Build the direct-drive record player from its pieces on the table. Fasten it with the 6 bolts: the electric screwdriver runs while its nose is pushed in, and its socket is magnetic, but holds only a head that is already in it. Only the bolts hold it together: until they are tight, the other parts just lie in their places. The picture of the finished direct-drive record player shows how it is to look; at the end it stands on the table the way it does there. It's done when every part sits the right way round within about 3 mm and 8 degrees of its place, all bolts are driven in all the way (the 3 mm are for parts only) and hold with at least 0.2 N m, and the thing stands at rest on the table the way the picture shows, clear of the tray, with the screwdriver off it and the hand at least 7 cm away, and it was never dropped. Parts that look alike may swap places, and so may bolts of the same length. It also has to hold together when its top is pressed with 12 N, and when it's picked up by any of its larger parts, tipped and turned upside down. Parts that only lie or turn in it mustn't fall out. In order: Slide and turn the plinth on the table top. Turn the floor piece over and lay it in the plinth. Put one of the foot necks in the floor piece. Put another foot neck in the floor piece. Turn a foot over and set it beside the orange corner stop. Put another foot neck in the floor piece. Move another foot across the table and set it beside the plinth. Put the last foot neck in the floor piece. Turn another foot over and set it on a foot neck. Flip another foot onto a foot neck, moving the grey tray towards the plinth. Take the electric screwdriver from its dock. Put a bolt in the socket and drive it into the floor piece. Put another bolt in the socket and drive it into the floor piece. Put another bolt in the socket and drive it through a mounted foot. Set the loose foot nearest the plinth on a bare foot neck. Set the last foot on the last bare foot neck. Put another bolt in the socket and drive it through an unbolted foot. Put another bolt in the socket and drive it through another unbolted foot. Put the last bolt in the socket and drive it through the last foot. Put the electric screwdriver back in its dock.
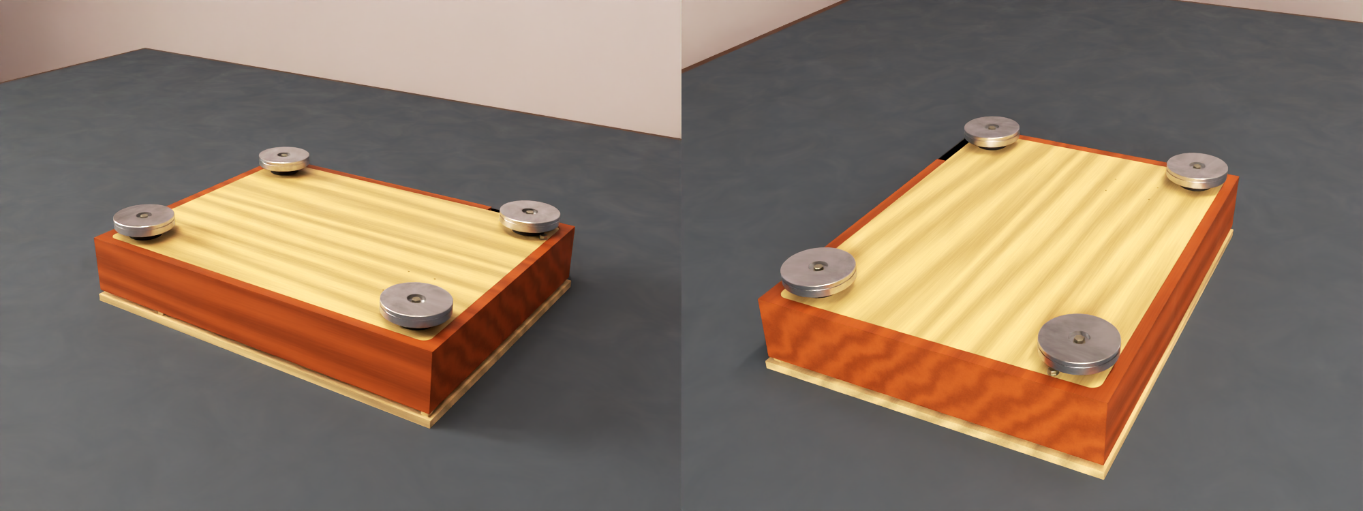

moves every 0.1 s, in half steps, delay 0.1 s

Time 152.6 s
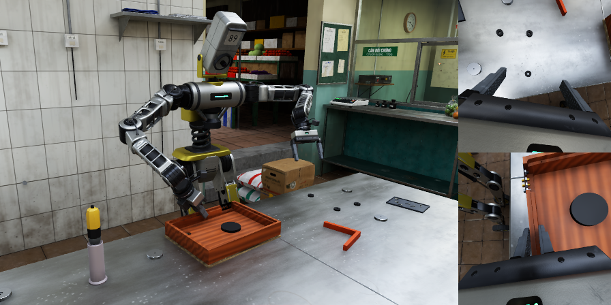C515 R480640553541581542573499431017e413569580 L593609634514586452404500472110e603545729

R479502497499484503500
hold
hold
hold
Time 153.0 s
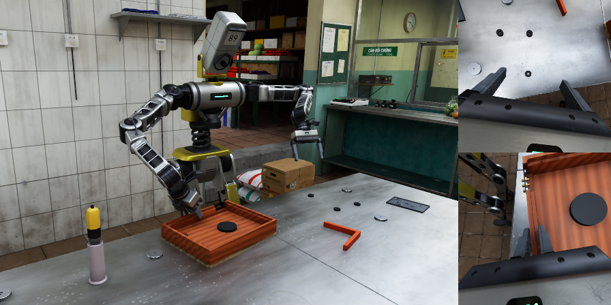C515 R477640552539581543576498435017e413569580 L593609634514586452404500472110e603545729

hold
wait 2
R497502502501492504528
hold
hold
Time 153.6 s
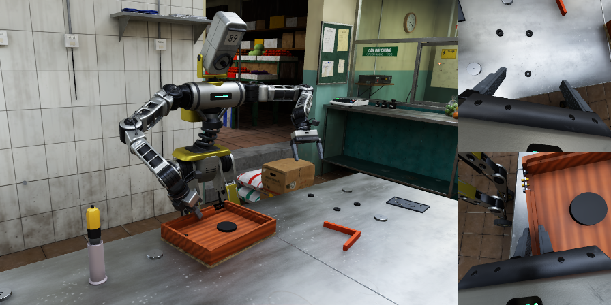C515 R476641552537582544577499436043e414569580 L593609634514586452404500472110e603545729

hold
R502488499
R501462497500498500500
R501440497
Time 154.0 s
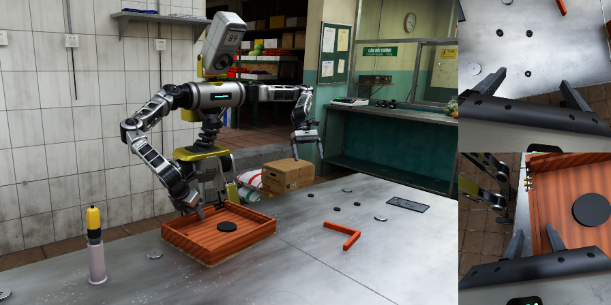C515 R476639552536582545578500438045e413568580 L593609634514586452404500472110e603545729

R500436500
R498450501
R500474500
hold
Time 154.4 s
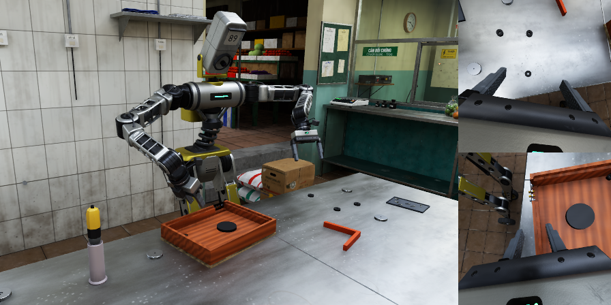C515 R476627552536582545579500438045e410563580 L593609634514586452404500472110e603545729

hold
hold
hold
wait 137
R502486503 L500486500
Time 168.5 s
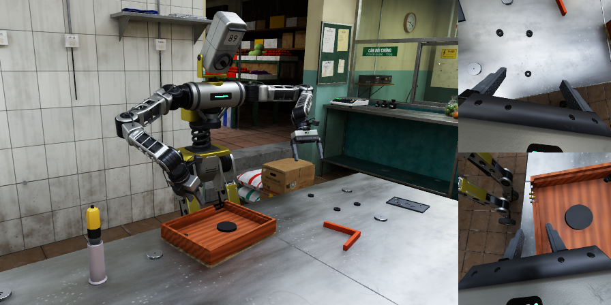C515 R476627552536582545579500438045e411564580 L593609634514586452404500472110e603545729

R507464507 L499460503
R515440512500512500500 L499434503
R522426514498536501500 L503416501
R526422514497552502500 L503408501
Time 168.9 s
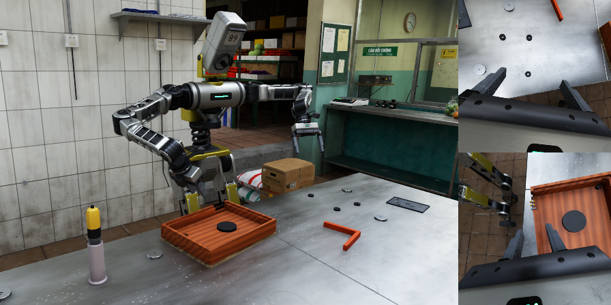C515 R479615554540582540570500429045e405559581 L593596634514586452404500472110e602542731

R528420513497558502500 L501404502
R528422513499560503500 L502404499
R527424511501560502500 L502408499e500470493
R525426512501560502500 L500420500
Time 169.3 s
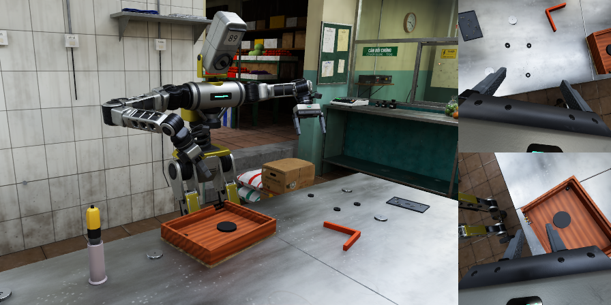C515 R485598557551584518533500406045e396551586 L594575635514586452404500472110e602536731

R525424512499562503500 L500436500
R525424512501562504500 L499460498
R523424513502562503500 L501482497
R521428513502562503500
